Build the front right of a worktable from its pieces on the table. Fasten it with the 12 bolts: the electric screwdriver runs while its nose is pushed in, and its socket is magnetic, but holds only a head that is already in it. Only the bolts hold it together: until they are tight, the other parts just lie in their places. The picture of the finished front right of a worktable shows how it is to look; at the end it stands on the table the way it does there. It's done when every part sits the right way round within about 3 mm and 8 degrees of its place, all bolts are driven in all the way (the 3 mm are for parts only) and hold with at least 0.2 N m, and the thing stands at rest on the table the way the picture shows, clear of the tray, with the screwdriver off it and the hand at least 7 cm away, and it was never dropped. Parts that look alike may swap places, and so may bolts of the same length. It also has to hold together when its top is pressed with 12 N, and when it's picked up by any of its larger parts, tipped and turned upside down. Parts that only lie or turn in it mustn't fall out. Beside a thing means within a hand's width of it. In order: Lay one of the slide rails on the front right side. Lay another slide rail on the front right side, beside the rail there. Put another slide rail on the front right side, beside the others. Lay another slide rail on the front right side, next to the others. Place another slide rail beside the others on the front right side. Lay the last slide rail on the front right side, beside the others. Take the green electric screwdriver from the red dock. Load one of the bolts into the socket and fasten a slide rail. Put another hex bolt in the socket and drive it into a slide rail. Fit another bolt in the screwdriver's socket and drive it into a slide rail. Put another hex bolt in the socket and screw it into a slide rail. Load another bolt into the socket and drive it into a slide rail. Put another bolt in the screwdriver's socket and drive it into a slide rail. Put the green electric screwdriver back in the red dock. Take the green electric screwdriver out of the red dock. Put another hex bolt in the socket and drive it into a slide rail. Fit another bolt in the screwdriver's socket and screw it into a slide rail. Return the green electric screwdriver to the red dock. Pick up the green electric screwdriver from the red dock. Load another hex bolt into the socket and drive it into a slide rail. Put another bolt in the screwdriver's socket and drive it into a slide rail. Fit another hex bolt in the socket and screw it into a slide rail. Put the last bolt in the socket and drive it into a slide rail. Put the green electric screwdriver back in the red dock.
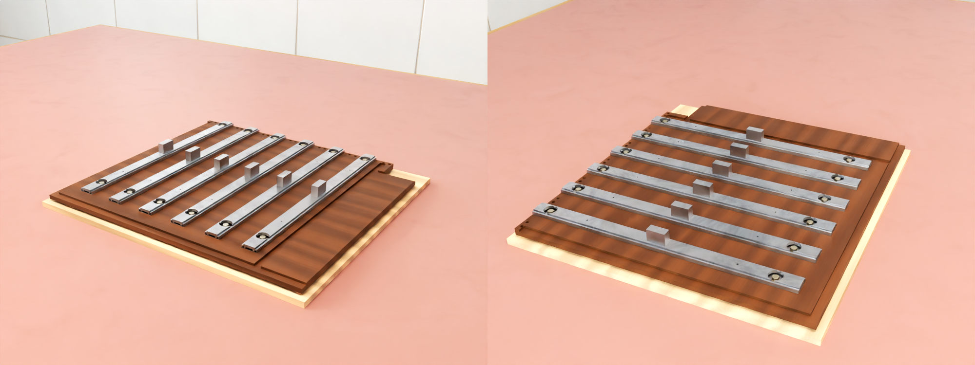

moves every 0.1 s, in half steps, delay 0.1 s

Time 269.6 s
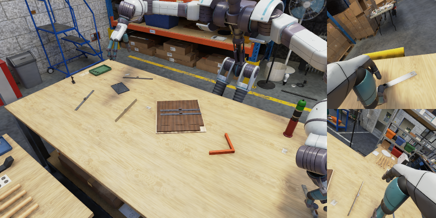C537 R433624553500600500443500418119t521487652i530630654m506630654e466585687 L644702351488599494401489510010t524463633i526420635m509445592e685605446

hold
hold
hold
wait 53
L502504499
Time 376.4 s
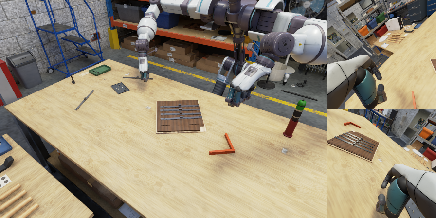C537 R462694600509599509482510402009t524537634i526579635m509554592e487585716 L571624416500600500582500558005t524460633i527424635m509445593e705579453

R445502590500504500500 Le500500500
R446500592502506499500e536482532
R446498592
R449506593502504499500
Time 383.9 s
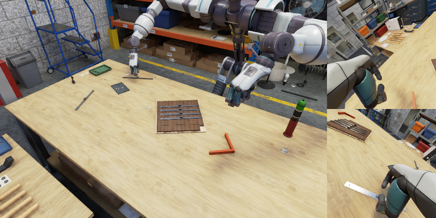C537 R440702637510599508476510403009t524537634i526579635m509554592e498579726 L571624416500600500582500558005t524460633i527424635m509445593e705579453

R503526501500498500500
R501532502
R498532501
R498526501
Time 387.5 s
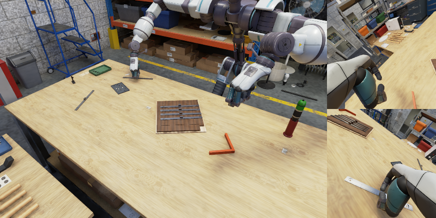C537 R440710637510599508477510403000t524544633i528567635m509556579e494582723 L571624416500600500582500558005t524460633i527424635m509445593e705579453

R501478497
R500456496t501506497e519492517
R501436493
R507432480500498500500
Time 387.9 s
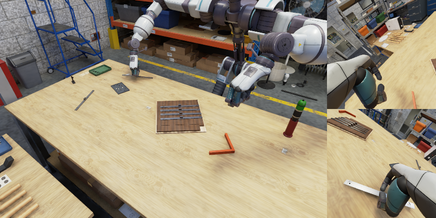C537 R440704636509599508477510403000t524544633i528567635m509556579e497581725 L571624416500600500582500558005t524460633i527424635m509445593e705578453

R525448459
R536460429502498499500
R545480413502498499500
R550492406500496500500
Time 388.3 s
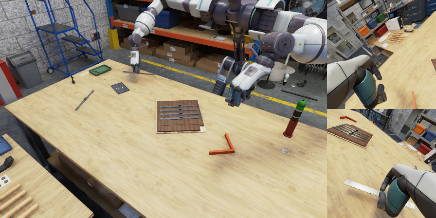C537 R446693626509599509478511403000t524544633i528567635m509556579e498579727 L571624416500600500582500558005t524460633i527424635m509445593e705578453

R555496401
R555498401500496500500
R553498406
R552498409497496499500
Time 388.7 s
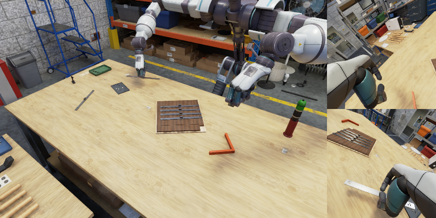C537 R457693605509599510481511402000t524544633i528567635m509556579e491582720 L571624416500600500582500558005t524460633i527424635m509445593e705578453

R551496407497496499500
R550496406500496500500
R550498406500496500500
R552500405
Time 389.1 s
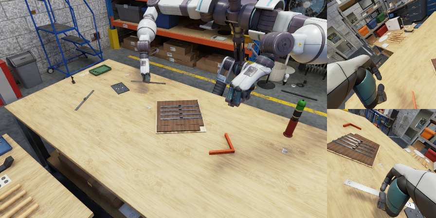C537 R468692585509599510484511402000t524544633i528567635m509556579e482589710 L571624416500600500582500558005t524460633i527424635m509445593e705578453

R555500405498496501500
R554500404498496501500e453538423
R555500401
R554500399500496500500
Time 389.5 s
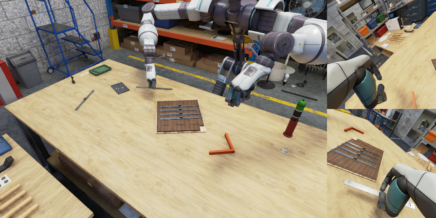C537 R480693564509599510486511402000t524544633i528567635m509556579e472597695 L571625416500600500582500558005t524460633i527424635m509445593e705578453

R556498403
R557504409498496501500
R557502404498496501500
R555500401e476536392
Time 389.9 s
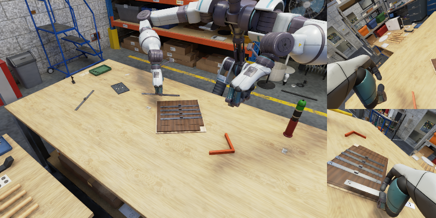C537 R492693543509599510489511401000t524544633i528567635m509556579e463607675 L571624416500600500582500558005t524460633i527424635m509445593e705579453

R553498402500498500500
R552496405498496501500
R554500408498496501500e494530394
R554498408498496501500
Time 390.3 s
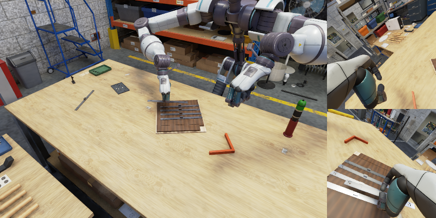C537 R504693522509599510491511401000t524544633i528567635m509556579e459614651 L571625416500600500582500558005t524460633i527424635m509445593e705579453

R554496404
R554498404500496500500e508524388
R552496405
R547504412498498501500
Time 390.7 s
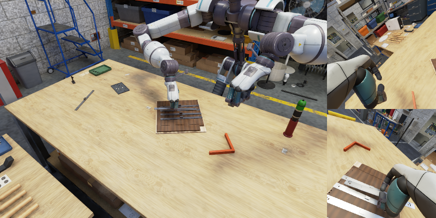C537 R515693502509599511494512401000t524544633i528567635m509556579e460620627 L571624416500600500582500558005t524460633i527424635m509445593e705579453

R541518425498498501500e520522416
R529528445
R513534474
R503528496
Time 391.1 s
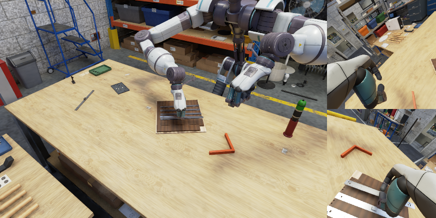C537 R523697487509599511495512401000t524544633i528567635m509556579e464624609 L571624416500600500582500558005t524460633i527424635m509445593e705579453

R498516505
hold
Rt502506497
hold
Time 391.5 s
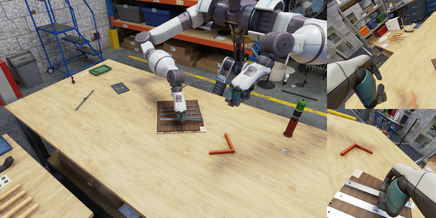C537 R523700488509599510495511401000t524544633i528567635m509556579e465627609 L571624416500600500582500558005t524460633i527424635m509445593e705579453

hold
hold
hold
hold
hold
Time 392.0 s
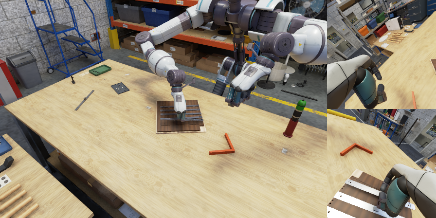C537 R523700488509599510495511401000t524544633i528566635m509556579e465627609 L571624416500600500582500558005t524460633i527424635m509445593e705579453

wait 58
R500502500
R502512499
R502520499
R499522498
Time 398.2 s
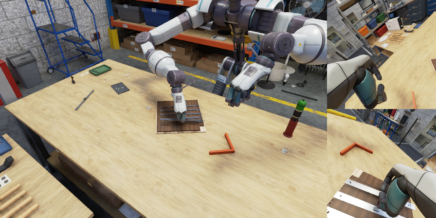C537 R523702488509599511495511401000t524544633i528566635m509556579e465628609 L571624416500600500582500558005t524460633i527424635m509445593e705579453

R499520498
R502516499
R502512499500502500500
hold
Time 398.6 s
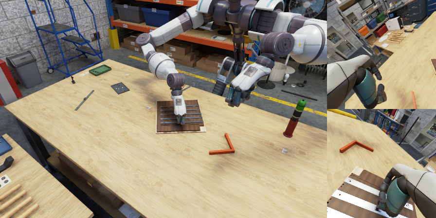C537 R523706487509599511495511401000t524544633i528566635m509556579e466630608 L571624416500600500582500558005t524460633i527424635m509445593e705579453

hold
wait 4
R500502500t501503499i501497499
Rt500499500i500499500e499494498
Ri500501500
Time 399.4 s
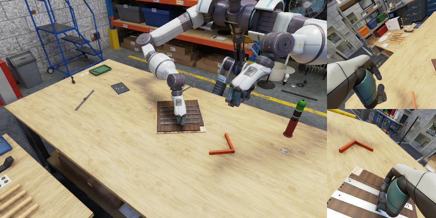C537 R523706487509599510494511401000t524544633i528566635m509556579e466630608 L571624416500600500582500558005t524460633i527424635m509445593e705579453

hold
Rt500498500i500504500m500500501
Rt500498500
Rt500494501i499507500m500499503
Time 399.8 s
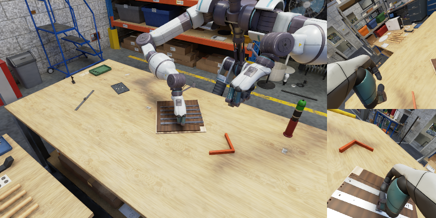C537 R523707487509599510494511401000t524542633i528569635m509556579e466630608 L571624416500600500582500558005t524460633i527424635m509445593e705579453

Rt500496500i499507500m500499507
Rt500498500m500498509
Rt500501500m500499509
Rt500502500m500500506
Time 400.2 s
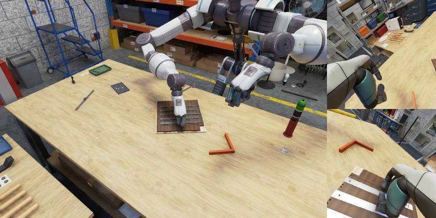C537 R523707487509599510494511401006t524538633i527576635m509554587e466630608 L571624416500600500582500558005t524460633i527424635m509445593e705579453

Rm500501504
hold
hold
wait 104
R500488500
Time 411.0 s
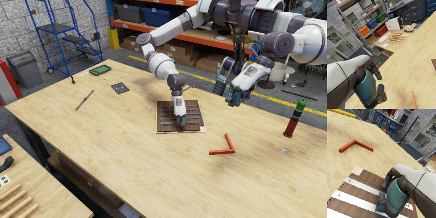C537 R523707487509599510494511401005t524540633i527576635m509554592e466630608 L571624416500600500582500558005t524460633i527424635m509445593e705579453

R498472501t500499500i500501501
R485454506500504500500t500497500i499504501
R469444515500508500500i499503500
R444454527500516500500e480468543
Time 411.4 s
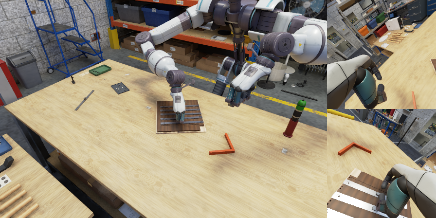C537 R521699488509599510492511401008t524538634i526578636m509554592e465627609 L571624416500600500582500558005t524460633i527424635m509445593e705579453

R417478537500524500500
R404496542502528499500
R402502541502530499500e488488564
R398500539500530500500
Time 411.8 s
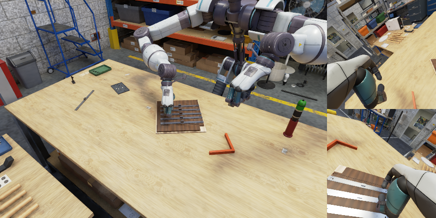C537 R503695496511599509475511404009t524537634i526579635m509554592e461623621 L571624416500600500582500558005t524460633i527424635m509445593e705578453

R399500540500530500500
R401498544500530500500e494484558
R401496544501530502500
R400498542501530502500
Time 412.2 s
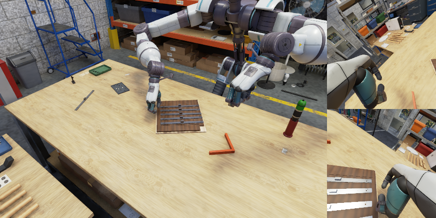C537 R482695505513599506454511412009t524537634i526579635m509554592e460620634 L571624416500600500582500558005t524460633i527424635m509445593e705579453

R402502541500530500500
R402504541500530500500e499486539
R402502541501530502500
R403498543501530502500
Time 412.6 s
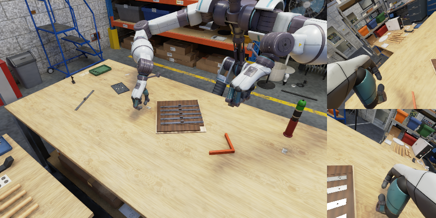C537 R460695513514599503435511425009t524537634i526579635m509554592e459617645 L571624416500600500582500558005t524460633i527424635m509445593e705579453

R401498548501530502500
R401498548499530503500e501486531
R400498546499530503500
R402500546500530500500
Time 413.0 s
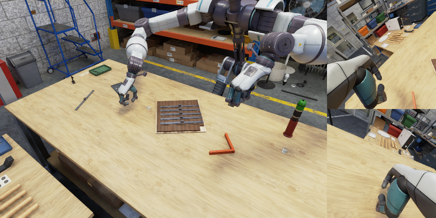C537 R439694523514599500420511441009t524537634i526579635m509554592e460615652 L571624416500600500582500558005t524460633i527424635m509445593e705579453

R404504546500530500500
R403502545501530502500e500490512
R403500545501530502500
R403498543501530502500
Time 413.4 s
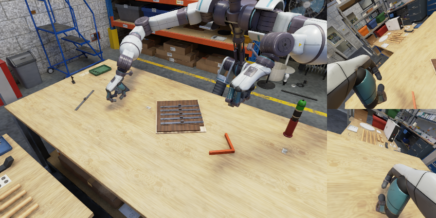C537 R418695533514599497409512460009t524537634i526579635m509554592e460613656 L571624416500600500582500558005t524460633i527424635m509445593e705579453

R402498541501530502500
R399498540501530502500e497496490
R400500542501530502500
R403498543501530502500
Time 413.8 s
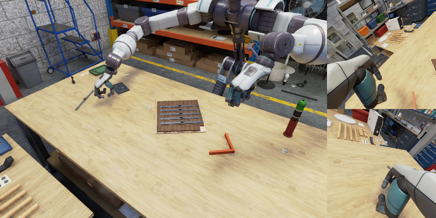C537 R396694542513599494402512482009t524537634i526579635m509554592e460613655 L571624416500600500582500558005t524460633i527424635m509445593e705579453

R404496542499530503500e496498480
R402496541499530503500
R401498539501530502500
R402502538501530502500
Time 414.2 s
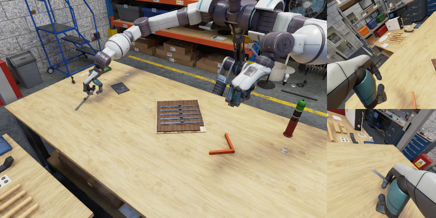C537 R375694551512599491401512504009t524537634i526579635m509554592e459613651 L571624416500600500582500558005t524460633i527424635m509445593e705579453

R406506536502530503500e495502446
R416512533502528503500
R427518529502522503500
R453528519502514503500 L500500500
